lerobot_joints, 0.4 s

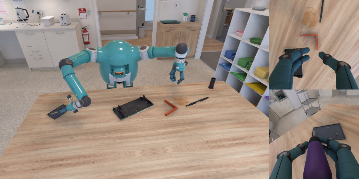R joints 120 56 -119 77 85 -108 -98, 520 -431 839, -32 -79 -52, -81 51 -27, 24, tips 0 -20 144, 12 22 146, -12 20 146. L joints 107 85 -53 87 -80 111 54, 522 379 1021, 0 0 -100, 91 41 0, 24, tips 0 21 145, 12 -20 147, -12 -20 147. Torso joints 377. Base. Camera 1442 -45 1586, -83 12 -55, 14 99 0
{"right_j1.pos": 119.8, "right_j2.pos": 56.1, "right_j3.pos": -118.8, "right_j4.pos": 77.5, "right_j5.pos": 85.3, "right_j6.pos": -107.7, "right_j7.pos": -97.8, "right_grip.pos": 19, "right_thumb_x.pos": 0.0, "right_thumb_y.pos": -20.2, "right_thumb_z.pos": 143.9, "right_index_x.pos": 11.5, "right_index_y.pos": 22.0, "right_index_z.pos": 145.6, "right_middle_x.pos": -11.5, "right_middle_y.pos": 20.2, "right_middle_z.pos": 145.7, "left_j1.pos": 107.2, "left_j2.pos": 85.1, "left_j3.pos": -53.1, "left_j4.pos": 86.9, "left_j5.pos": -80.3, "left_j6.pos": 111.4, "left_j7.pos": 54.5, "left_grip.pos": 19, "left_thumb_x.pos": 0.0, "left_thumb_y.pos": 20.9, "left_thumb_z.pos": 145.3, "left_index_x.pos": 11.5, "left_index_y.pos": -20.0, "left_index_z.pos": 146.5, "left_middle_x.pos": -11.5, "left_middle_y.pos": -19.8, "left_middle_z.pos": 146.7, "t1.pos": 377.2, "forward.pos": 0.0, "left.pos": 0.0, "turn_left.pos": 0.0}

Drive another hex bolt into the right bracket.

{"right_j1.pos": 123.6, "right_j2.pos": 71.3, "right_j3.pos": -112.4, "right_j4.pos": 77.6, "right_j5.pos": 91.2, "right_j6.pos": -101.7, "right_j7.pos": -103.7, "right_grip.pos": 7, "right_thumb_x.pos": 0.0, "right_thumb_y.pos": 6.0, "right_thumb_z.pos": 131.7, "right_index_x.pos": 11.5, "right_index_y.pos": -2.0, "right_index_z.pos": 135.6, "right_middle_x.pos": -11.5, "right_middle_y.pos": -0.9, "right_middle_z.pos": 136.7, "left_j1.pos": 106.5, "left_j2.pos": 84.9, "left_j3.pos": -52.4, "left_j4.pos": 87.0, "left_j5.pos": -80.6, "left_j6.pos": 111.4, "left_j7.pos": 54.5, "left_grip.pos": 19, "left_thumb_x.pos": 0.0, "left_thumb_y.pos": 21.6, "left_thumb_z.pos": 145.4, "left_index_x.pos": 11.5, "left_index_y.pos": -20.1, "left_index_z.pos": 146.5, "left_middle_x.pos": -11.5, "left_middle_y.pos": -20.6, "left_middle_z.pos": 146.8, "t1.pos": 378.5, "forward.pos": 0.0, "left.pos": -0.1, "turn_left.pos": 0.0}
